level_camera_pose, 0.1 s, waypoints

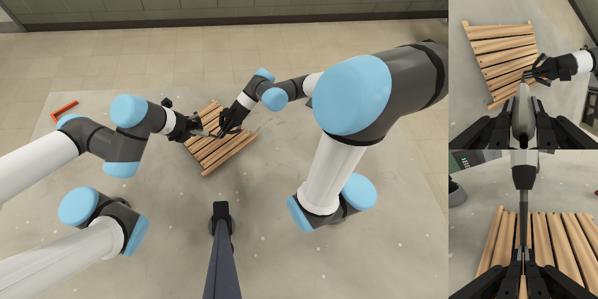R -9 764 461, -58 65 -50, -65 0 76, 2. L -102 618 385, 41 84 34, 79 -52 33, 27. Camera 844, 0 89 45, 100 0 0
R498691365442565450435500576002 L475654346541584534579448533027

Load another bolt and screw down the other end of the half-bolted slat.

R498691365441564450435499576016 L475654346542584535579448531017
